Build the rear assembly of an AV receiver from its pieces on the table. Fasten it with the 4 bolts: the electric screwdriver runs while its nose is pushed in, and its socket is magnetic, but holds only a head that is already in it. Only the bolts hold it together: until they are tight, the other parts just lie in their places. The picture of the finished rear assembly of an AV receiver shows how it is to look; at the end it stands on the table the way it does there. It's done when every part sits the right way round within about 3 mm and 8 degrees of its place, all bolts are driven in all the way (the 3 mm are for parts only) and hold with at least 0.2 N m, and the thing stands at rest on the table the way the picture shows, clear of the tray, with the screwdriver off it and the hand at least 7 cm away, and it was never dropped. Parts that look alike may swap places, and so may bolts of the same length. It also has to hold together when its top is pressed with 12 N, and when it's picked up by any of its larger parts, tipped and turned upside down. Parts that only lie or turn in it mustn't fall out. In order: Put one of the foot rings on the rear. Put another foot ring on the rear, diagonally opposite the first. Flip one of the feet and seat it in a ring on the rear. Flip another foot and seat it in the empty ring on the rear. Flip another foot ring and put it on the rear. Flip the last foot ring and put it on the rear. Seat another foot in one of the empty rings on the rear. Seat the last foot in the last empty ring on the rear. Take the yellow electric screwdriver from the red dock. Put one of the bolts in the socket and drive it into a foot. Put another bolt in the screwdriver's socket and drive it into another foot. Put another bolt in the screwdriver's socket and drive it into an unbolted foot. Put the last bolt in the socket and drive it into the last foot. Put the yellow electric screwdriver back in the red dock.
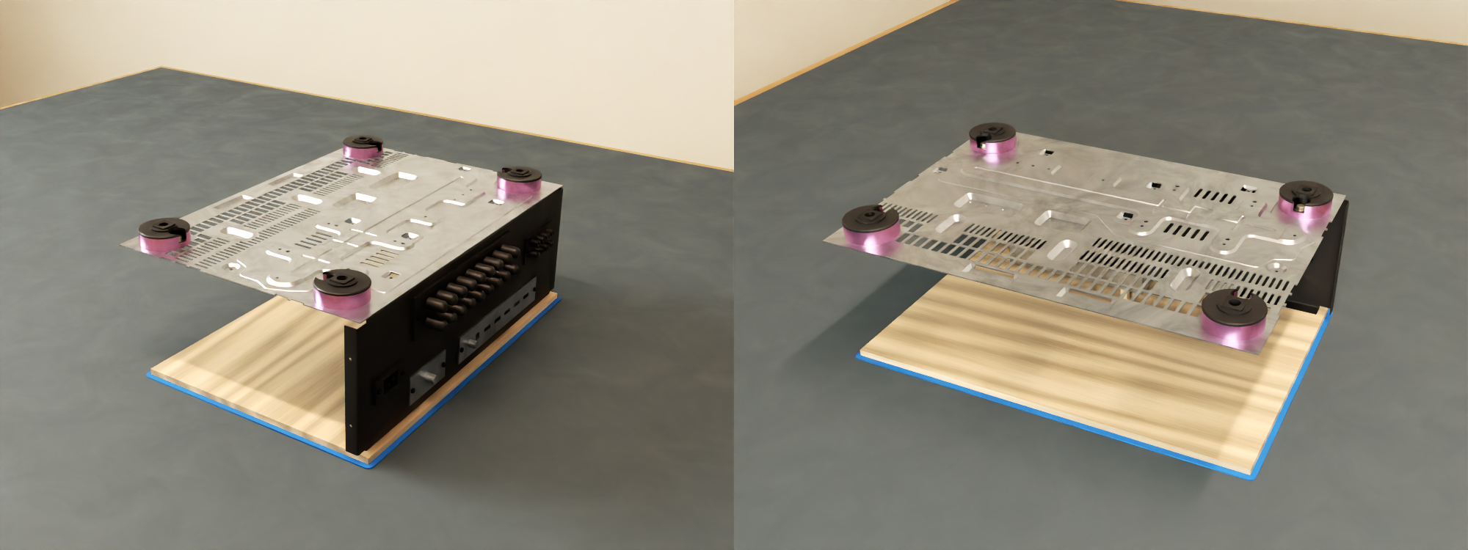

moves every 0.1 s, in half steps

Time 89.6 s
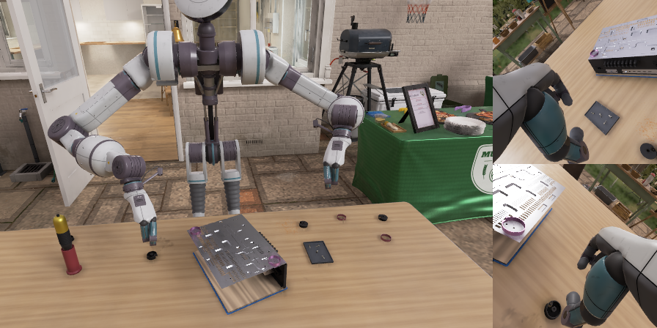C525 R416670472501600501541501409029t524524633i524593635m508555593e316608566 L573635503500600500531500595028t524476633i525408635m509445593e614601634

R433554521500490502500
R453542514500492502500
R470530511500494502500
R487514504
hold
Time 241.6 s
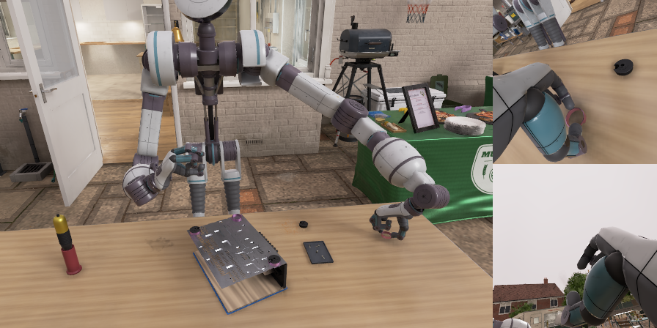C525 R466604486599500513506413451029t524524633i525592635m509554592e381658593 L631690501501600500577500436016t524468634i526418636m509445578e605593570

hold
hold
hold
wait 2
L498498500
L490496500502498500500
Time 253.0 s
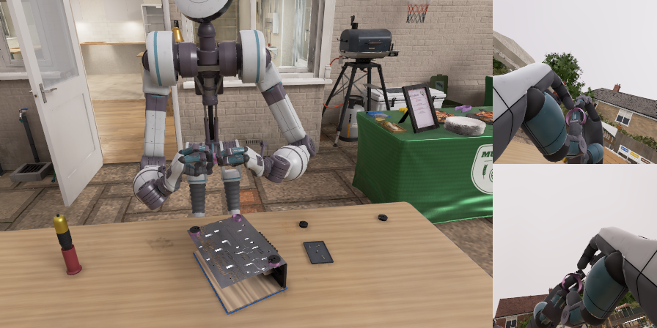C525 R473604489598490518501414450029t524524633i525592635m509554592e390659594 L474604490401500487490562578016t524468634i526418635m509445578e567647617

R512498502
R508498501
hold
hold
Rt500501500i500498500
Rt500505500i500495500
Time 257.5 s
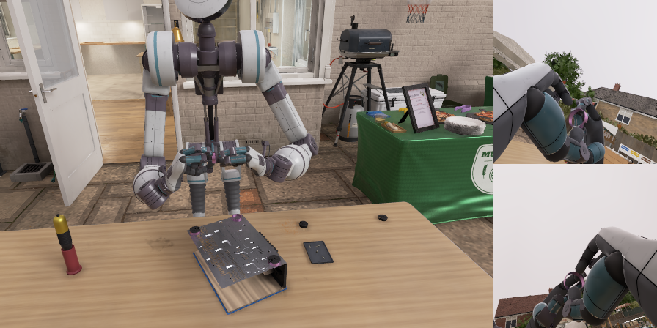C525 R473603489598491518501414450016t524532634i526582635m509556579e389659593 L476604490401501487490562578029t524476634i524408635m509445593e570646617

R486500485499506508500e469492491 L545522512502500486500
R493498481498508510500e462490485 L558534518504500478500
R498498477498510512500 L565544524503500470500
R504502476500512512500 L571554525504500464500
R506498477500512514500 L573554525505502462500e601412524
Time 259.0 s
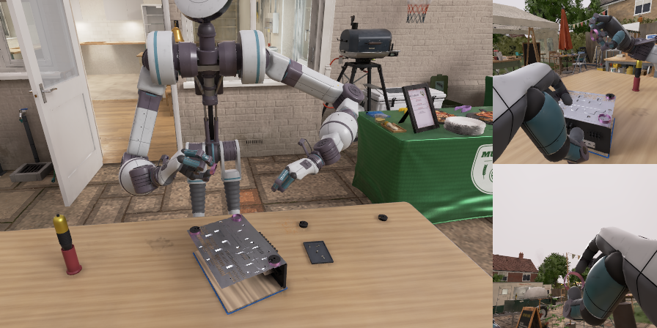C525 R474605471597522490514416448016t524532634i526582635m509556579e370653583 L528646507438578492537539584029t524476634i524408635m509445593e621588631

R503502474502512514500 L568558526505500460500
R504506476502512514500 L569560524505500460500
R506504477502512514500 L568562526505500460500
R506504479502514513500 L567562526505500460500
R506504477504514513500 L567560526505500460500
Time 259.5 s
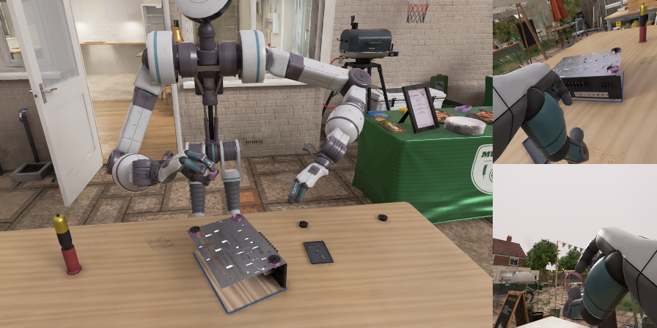C525 R475607465592534481519419445016t524532634i526582635m509556579e360647576 L546662514467594495547521585029t524476634i524408635m509445593e627572629

R506508479504512513500e437452456 L565562524505500460500
R504506476503512515500t499506497e441452455 L563558521505500462500
R504508476503512515500e458460462 L555554520504500466500
R508508479504512513500e490486478 L544542516505500472500
R508506479502512513500 L530528511503500480500
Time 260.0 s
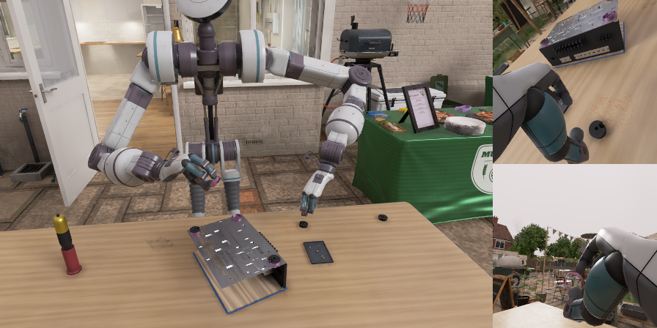C525 R476609459585545473522423440016t523532634i526582635m509556579e349638567 L562676520495600499551503586029t524476634i524408635m509445593e627570630

R508510479504512513500t500506497e557538512 L517516507502500488500
R506510477506514513500 L508506503
R504510476506514513500
R504512476505514515500
R506514477505514515500
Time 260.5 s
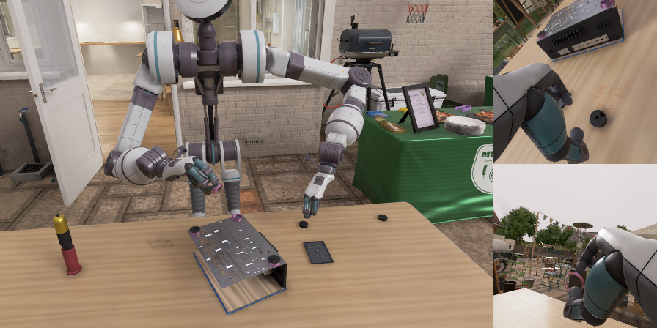C525 R477612453576555466523428435016t523532634i526582635m509556579e364646569 L564678520500600500551500586029t524476634i524408635m509445593e627571630

R506514477506514513500
R508514479506514513500
R508514479508514514500
R508514479508514514500
R506516479508514514500
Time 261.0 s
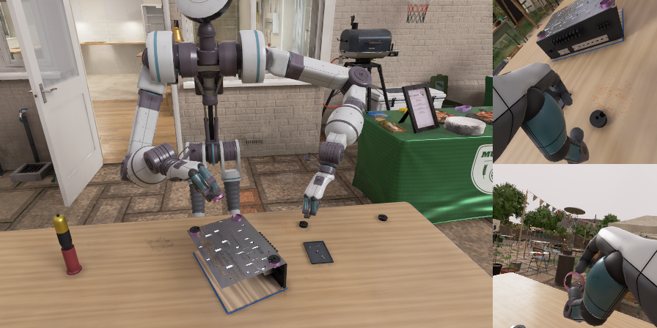C525 R479616447566565462523435428016t523532634i526582635m509556579e379651569 L564678520500600500551500586029t524476634i524408635m509445593e627571630

R508516479508514514500
R508516479508514514500e539502489
R508516479508514514500
R506518479508514514500e525496482
R507522481510514514500e516494476
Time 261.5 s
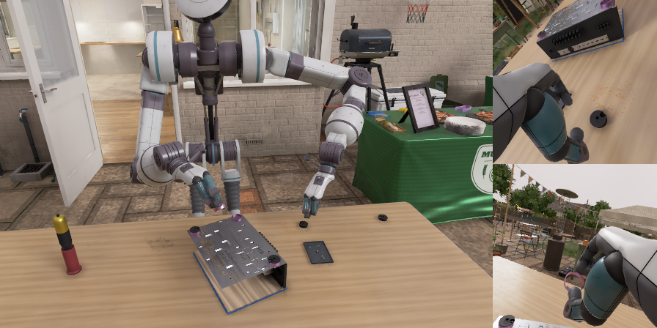C525 R480621441553575460521443421016t523532634i526582635m509556579e389652566 L564678520500600500551500586029t524476634i524408635m509445593e627571630

R507520481510514514500e501488470
R505520481510514512500e496486467
R505520481510514512500e502486468
R505524483510514512500e509488471
R507520481510514512500e508484467
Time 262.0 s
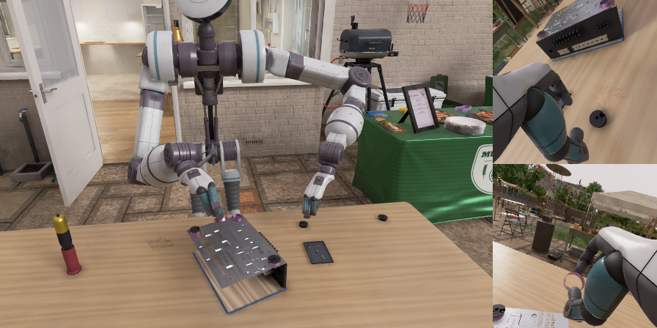C525 R481627436540583461517452414016t523532634i526582635m509556579e390649559 L564678520500600500551500586029t524476634i524408635m509445593e627571630

R507524483512514512500e508484465
R507522481512516512500e510484465
R507528483512516510500e507482463
R507522481512514510500e509480461
R505528483514514511500e511480463
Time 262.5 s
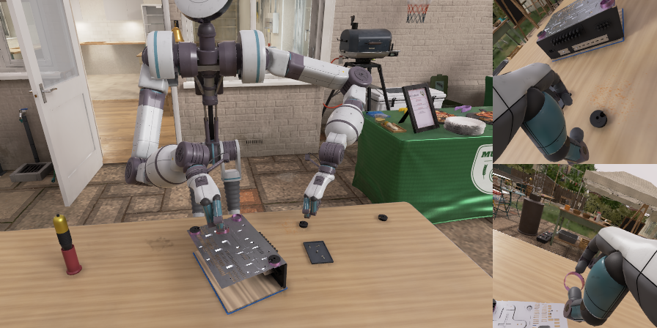C525 R482633432529589465510461408016t523532634i526582635m509556579e391645550 L564678520500600500551500586029t524476634i524408635m509445593e627571630

R507526485514514511500t501506497e509476459
R505526485514516511500e509476461
R505528485514514511500e513476462
R507528483514514511500e511472459
R505528483515514509500e511472459
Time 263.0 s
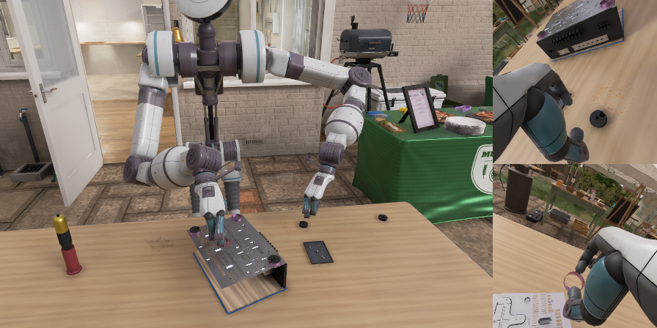C525 R483641428516596475500475403016t524532634i526582635m509556579e394639540 L564678520500600500551500586029t524476634i524408635m509445593e627571630

R505528485515516509500e515474462
R504532487515516509500e513472462
R504530487515516509500e517470462
R502530486517514507500
R504532489517514507500
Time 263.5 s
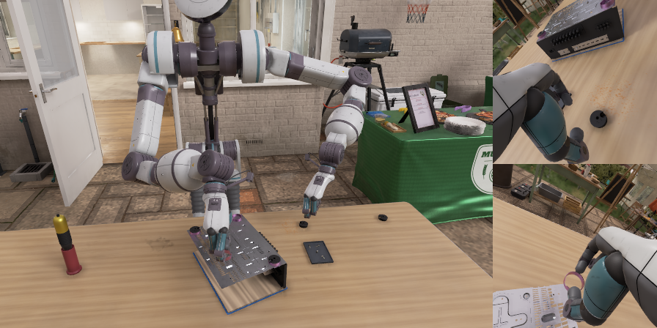C525 R483649425506599486488487402016t524532634i526582635m509556579e398632531 L564678520500600500551500586029t524476634i524408635m509445593e627571630

R504532487517516507500
R504528487515516507500
R502526488513514504500
R501522492510510504500
R501514494508506503500 L500500500
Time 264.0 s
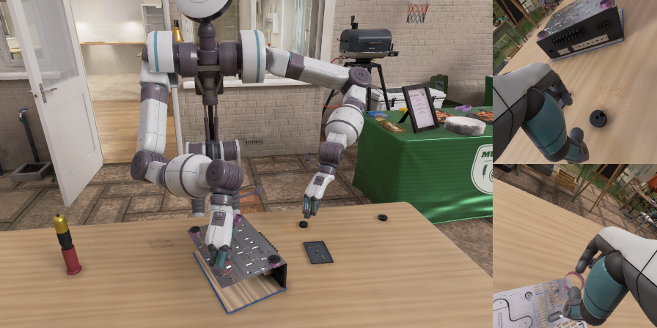C525 R483656423501600499476499403016t524532634i526582635m509556579e408629528 L564678520500600500551500586029t524476634i524408635m509445593e627571630

hold
R500502498502502502500
R500502500
hold
Rt499506497
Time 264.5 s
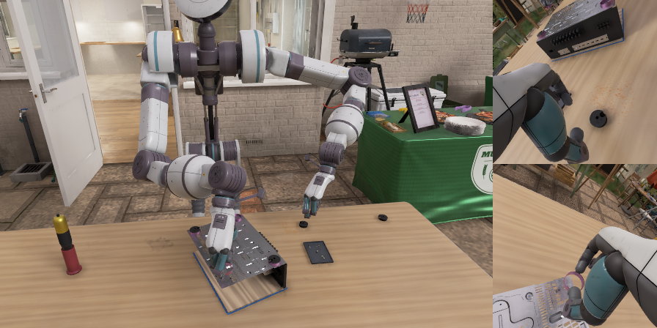C525 R484657423500600501475500403016t524532634i526582635m509556579e410629527 L564678520500600500551500586029t524476634i524408635m509445593e627571630

hold
hold
Ri501492497
Rt500506497
hold
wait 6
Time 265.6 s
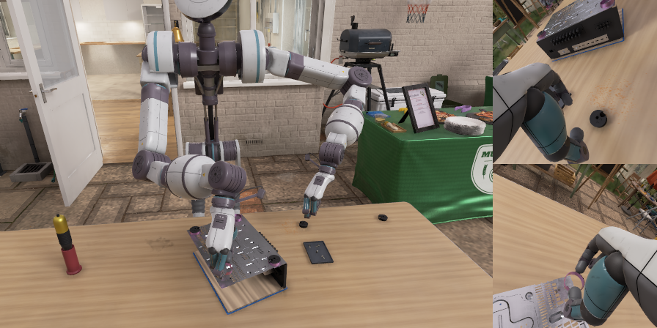C525 R484657422500600501475500403016t524532634i526582635m509556579e410629527 L564678520500600500551500586029t524476634i524408635m509445593e627571630

Ri501493498
R500500500500500498500
Rt500505498
R498504500499498496500
R498508502497498491500t500504498
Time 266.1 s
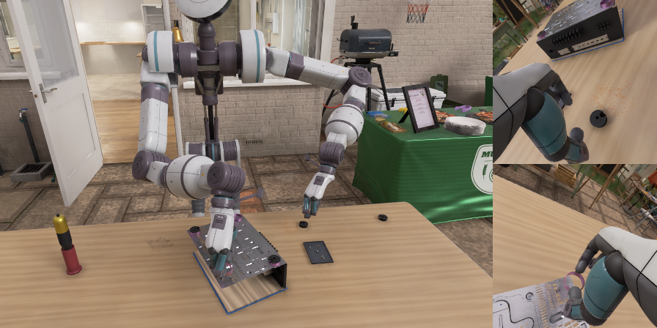C525 R484657422501600500475501403016t524533633i525583636m509556579e409629528 L564678520500600500551500586029t524476634i524408635m509445593e627571630

R496512501496498489500i501493497
R496512499494498487500t500503498i501494497
R496514499495496485500
R498520502497496485500
R498520502496498489500
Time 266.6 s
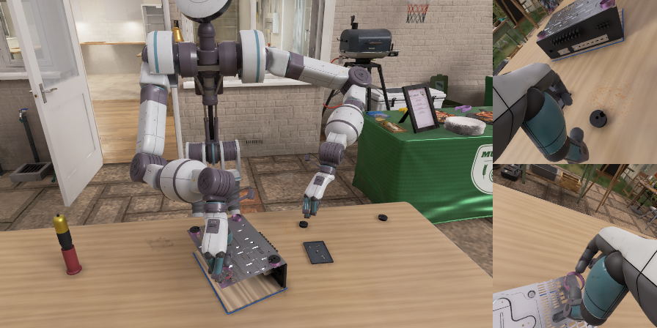C525 R483661423513599497478500403016t524533633i526583636m509556579e405633532 L564678520500600500551500586029t524476634i524408635m509445593e627571630

R498518500497500491500t500504498i501493497
R498520500e488506508
R500518498498500498500
R500514498
R502510500
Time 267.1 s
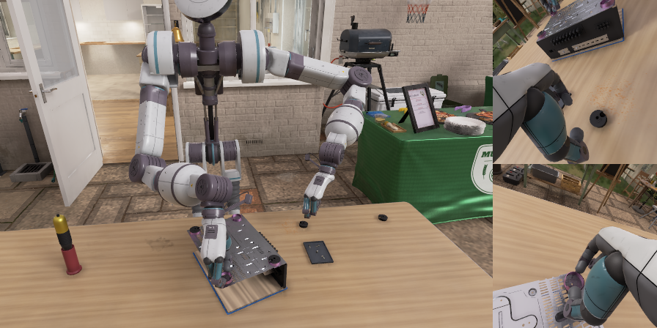C525 R483666422516599495478499403016t524533633i526583636m509556579e403635534 L564678520500600500551500586029t524476634i524408635m509445593e627571630

R500506502
hold
Rt500502499i501496498
Rt500501500i500499500
Rt500499500i500501500
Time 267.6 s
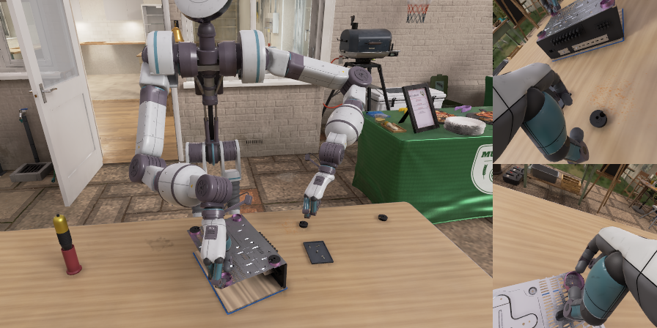C525 R483666422516599495478499403016t524533633i526583636m509556579e403635535 L564678520500600500551500586029t524476634i524408635m509445593e627571630

hold
Rt500498500i500502500
Rt500496500i499504500m500499505
Rt500493500i499507499m500500507
Rt500493500i499507499m500500507
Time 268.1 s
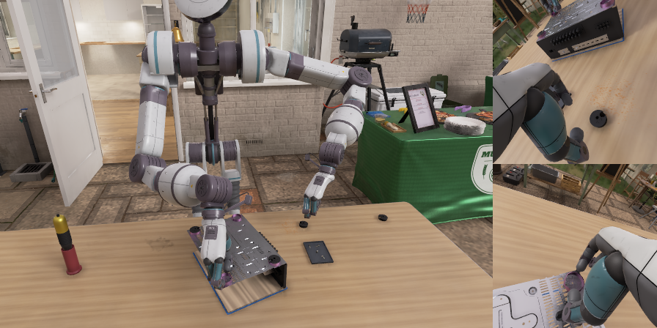C525 R483666422516599495478499403024t524527633i525588635m509555584e403635535 L564678520500600500551500586029t524476634i524408635m509445593e627571630

Rt501496500m500500507
Rm500499506
Ri500501500m500499505
Rm500500503
hold
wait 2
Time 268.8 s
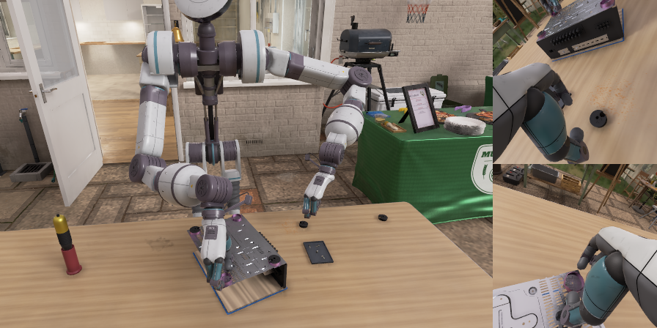C525 R483666422516599495478499403029t524524633i525592635m509555592e403635535 L564678520500600500551500586029t524476634i524408635m509445593e627571630

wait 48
L498502502
L493506503500498500500
L487516506500492500500
L481526507500488500500
L476536508500486500500
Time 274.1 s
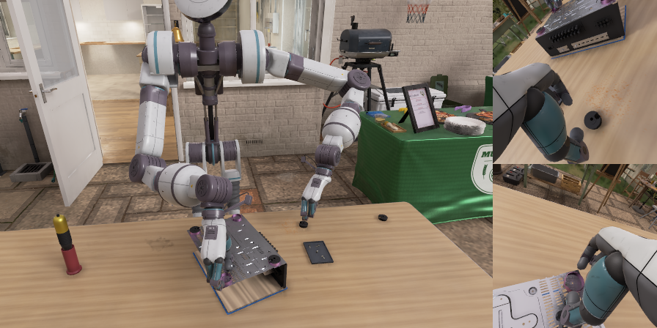C525 R483666422516599495478499403029t524524633i525592635m509555592e403635535 L561682522500600500546500589029t524476634i524408635m509445593e626574631

L476544508500484500500
L483544507500486500500
L489540506500488500500
L495530503
L496522501
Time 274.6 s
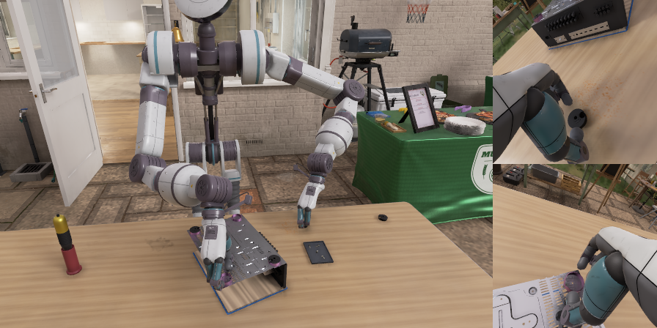C525 R483666422516599495478499403029t524524633i525592635m509555592e403635535 L558691523500600500538500593029t524476634i524408635m509445593e622586634

L500516500
L500510500
hold
hold
Lt500499500i500502500
Lt500495500i500505500
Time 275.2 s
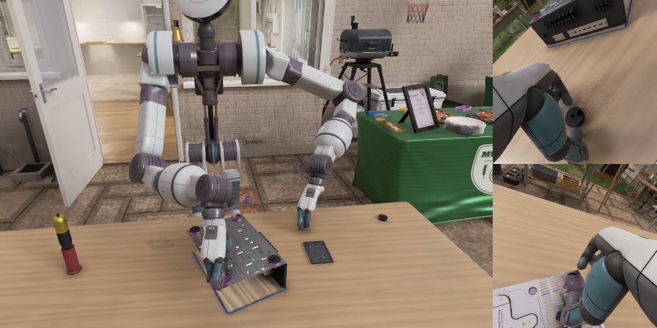C525 R483666422516599495478499403029t524524633i525592635m509555592e403635535 L558693523500600500538500593029t524476634i524408635m509445593e621588634

Lt500492500i501508500
Lt500495500i501505500
Lt500497500i501505500
Li500504500
Lt500499499
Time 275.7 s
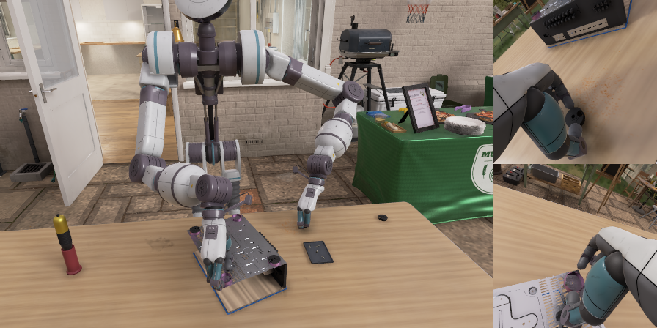C525 R483666422516599495478499403029t524524633i525592635m509555592e403635535 L558693523500600500538500593017t524469634i526417635m509445593e621588634

Lt500497499i500501500
Lt500500499i500501499
L500502500t501499500i501503499m500500498
Lm500501496
Lt500498500i500504500
Lt500497499m500500496
Li500504499m500500497
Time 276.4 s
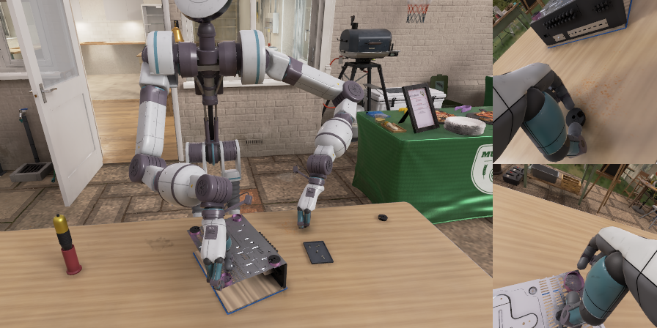C525 R483666423516599495478499403029t524524633i525592635m509555592e403635535 L558692523500600500538500593015t524468633i526419635m509446588e621587634

Lm500499497
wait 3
R500500498
hold
R500496498 L500500500m500500499
R500490500 L498494500500498500500
R500480500 L494482497500496500500
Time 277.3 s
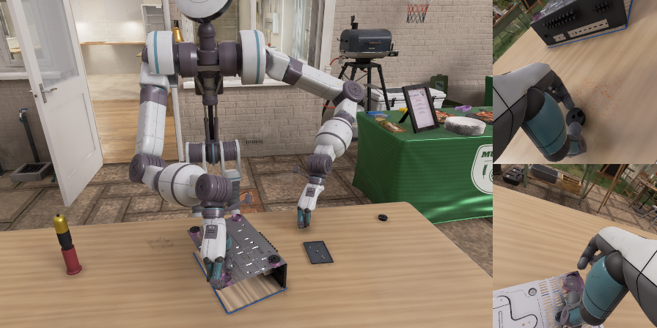C525 R483665422516599495478499403029t524524633i525592635m509555592e403635534 L558692523500600500537500593015t524467633i526419635m509445585e621587635

R495472503500498500500e478486484 L489466494500492500500
R484460507502494500500e454476476 L479446492500486500500
R467454514502492502500 L466432488500480500500
R449448526502488502500e446498505 L448424483500472500500m500500499
R433450535502484502500 L435422476500466500500
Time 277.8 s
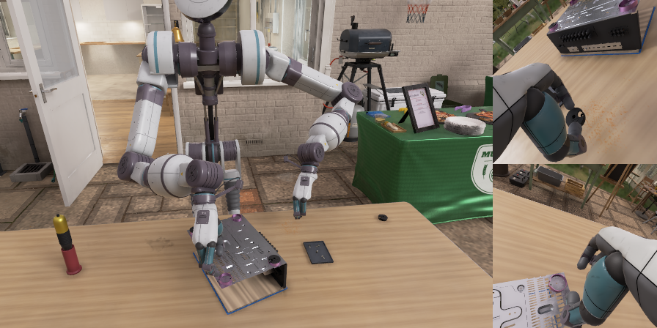C525 R478655425515599496483499401029t524524633i525592635m509555592e394632532 L551679520499600500524500597014t524467633i526419635m509445585e620589636

R420452539502482502500 L424424470500464498500
R411456541503480505500 L416430467500464498500e441612465
R407464545503480505500 L409442466500466498500
R405468546503480505500 L403450463500466498500m500500499
R404476550503480505500 L399462462500464498500
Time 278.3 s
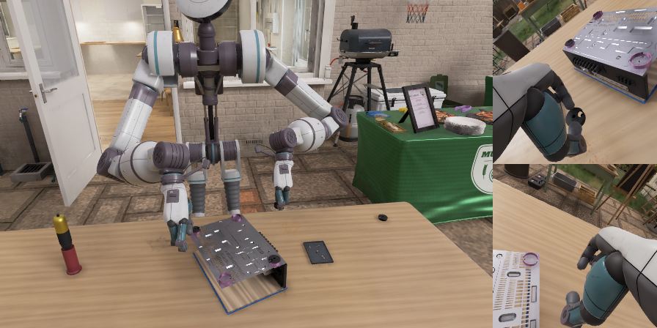C525 R454644437511599499501499400029t524524633i525592635m509555592e371631538 L528662512499600500490500600014t524467633i526419635m509445583e604616627

R402474548501480504500 L395468459500464498500
R400478547502480502500 L393478461500464498500
R400482547504480503500e393470544 L391484461501466496500e365594399
R400484549503480505500 L398490466501468496500
R402486550501480504500 L412494468500474498500
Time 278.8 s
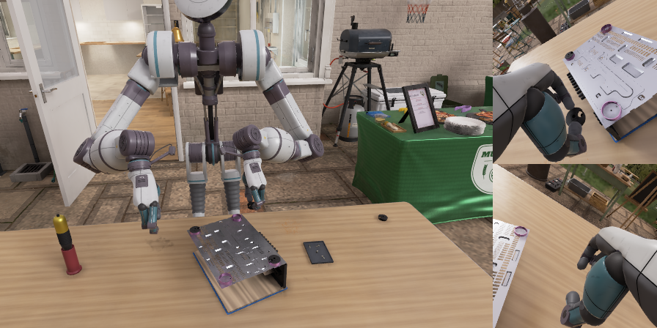C525 R430639450508600501518499402029t524524633i525592635m509555592e345626549 L503657502499600499461500592014t524466633i526419635m509445583e573643605

R402488552501480504500 L435498476500480498500m500500499
R402488552502480502500 L458500484500488498500
R402488550502480502500 L479498492500494498500
R404492548501480504500 L492500499
R404494548501480504500
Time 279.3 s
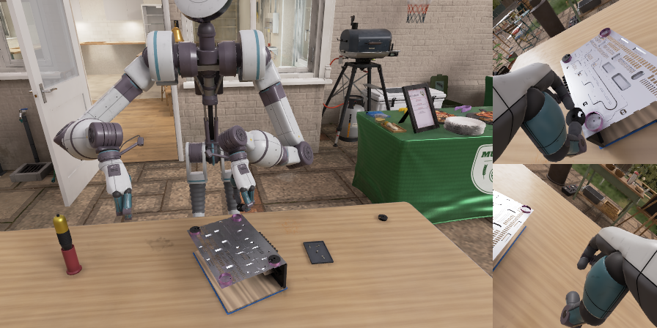C525 R406636462504600501535500406029t524524633i525592635m509555592e321614565 L496656500500600500454500589014t524466633i526419635m509445582e560648597

R402496550501480504500 L500502500
R400498549500480502500
R400498549500480502500
R409498545500482502500
R420498537501484504500
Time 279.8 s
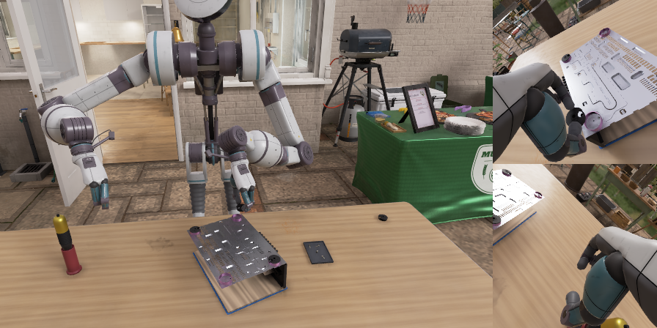C525 R382636474501600500550500413029t524524633i525592635m509555592e300591585 L495656500500600500454500589014t524466633i526419635m509445582e560648597

R443500526502490502500
R462500518502494502500
R482502509500496500500
R491500503
hold
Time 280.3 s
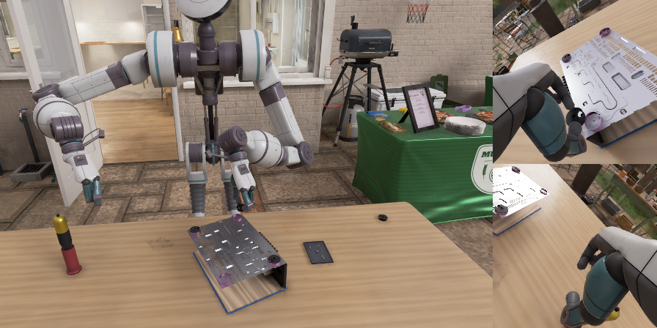C525 R375635477500600500554500416029t524524633i525592635m509555592e294579591 L496657500500600500454500589014t524466633i526419635m509445582e560648597

hold
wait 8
Lt499499499
hold
hold
hold
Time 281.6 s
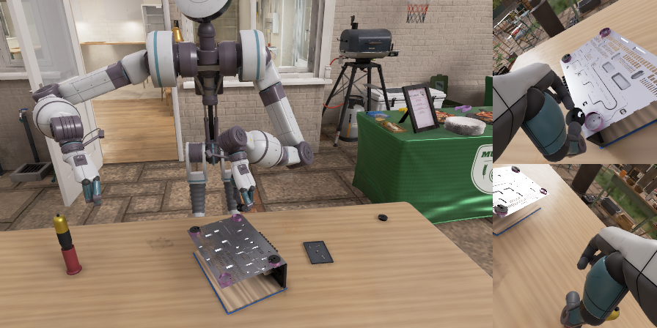C525 R375635477500600500554500416029t524524633i525592635m509555592e294579591 L496656500500600500454500589014t524467633i526419635m509445582e560648597

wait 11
L496502499498498502500
L492504497497498506500t500501500i500503499
L489508496494498509500i500502499m500500501
L487512496492498511500m500500502e501504518
L485516495492496513500m500500503
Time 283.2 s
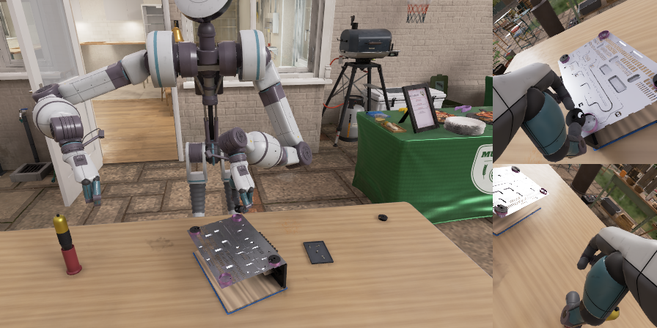C525 R375636477500600500554500416029t524524633i525592635m509555592e294579591 L493658499495600496453501588015t524468633i526420635m509445583e559649600

L487518496492496513500t500499500i500502500
L490518496492498511500m500500502
L494518499493498507500m500500502
L498514500495498505500
L500512502i500501499
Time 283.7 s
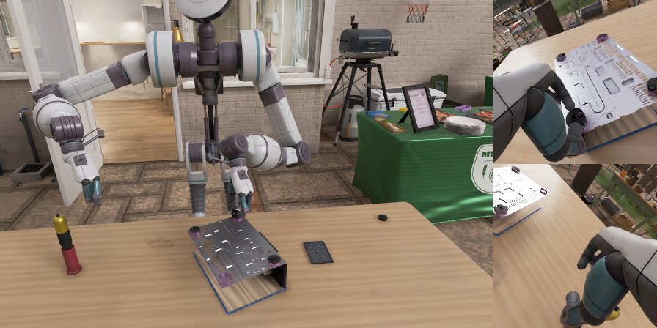C525 R375635477500600500554500416029t524524633i525592635m509555592e294579591 L491662498488599491451502587014t524467634i526420635m509445586e558650605

L504508503m500500501
L504506503
L504506503
L502504502500500498500
L500504500503500496500
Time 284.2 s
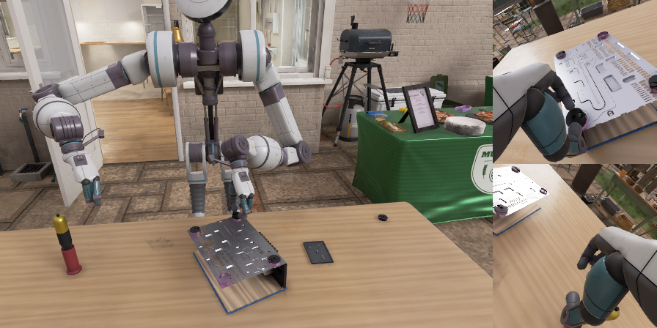C525 R375635477500600500554500416029t524524633i525592635m509555592e294579591 L492664498487599490450502587014t524467634i526420635m509445587e559650607

L498504498503500494500
L499504496506500491500
L497502495506500487500
L497502495506500487500
L494502497506500489500
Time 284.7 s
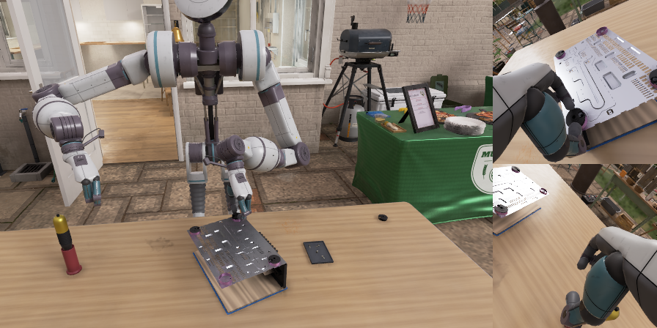C525 R375635477500600500554500416029t524524633i525592635m509555592e294579591 L491665498495600494451503587014t524467634i526420635m509445587e557650602

L496500497505500493500
L498500498t501499499
L500502500502500498500
Li500501500
Lt499500500i500501500
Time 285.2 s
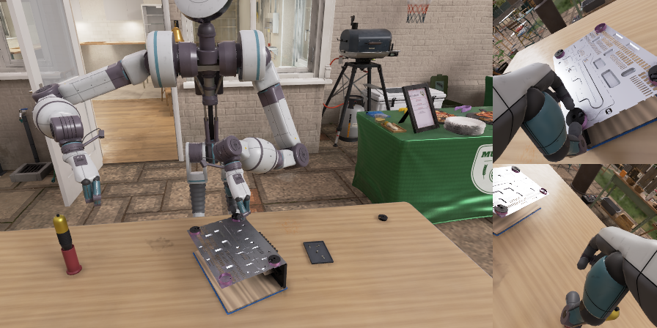C525 R375635477500600500554500416029t524524633i525592635m509555592e294579591 L491665498499600497451502587014t524467633i526420635m509445587e555651600

Lt499501500i500499500
hold
Lt500502500
Lt500502500i500498500
Lt500505500i499495500
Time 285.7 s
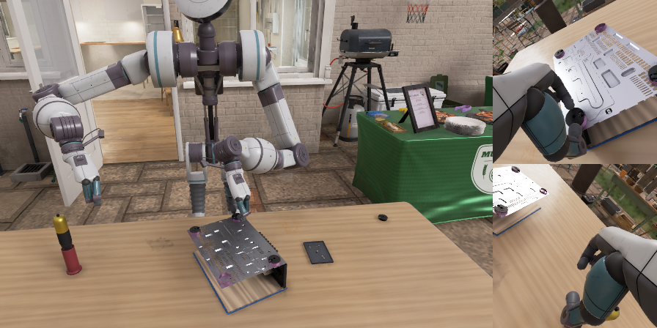C525 R375635477500600500554500416029t524524633i525592635m509555592e294579591 L491665498499600497451502587017t524469633i526418635m509445587e555651600

Lt500507500i498489499m500500503
Li498487499m500500504
Li499493500m500500504
Li500499500
Lm500500502
hold
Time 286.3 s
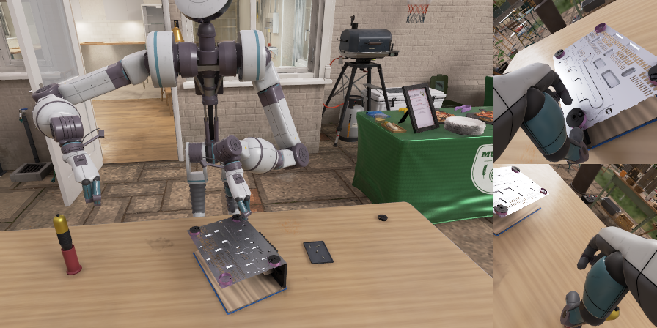C525 R375635477500600500554500416029t524524633i525592635m509555592e294579591 L491665498499600497451502587029t524476633i525407635m509445593e555651600

Lt501500500
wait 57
L500498500
L500494500
L502488500e508496491
L506480501500502500500
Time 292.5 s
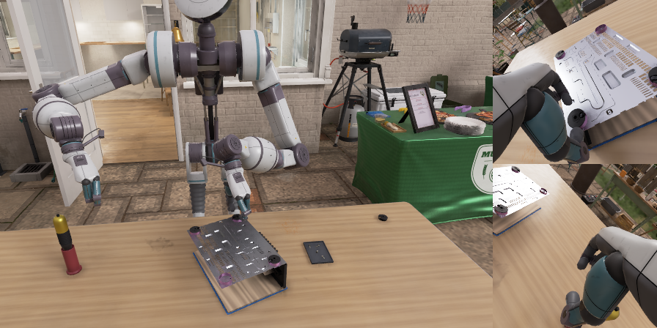C525 R375636477500600500554500416029t524524633i525592635m509555592e294579591 L491663498499600497451502587029t524476633i525408635m509445593e555650599

L516474503
L531466508500504500500
L553466511500508500500
L578470518500510500500
L597476523500512500500e595456547
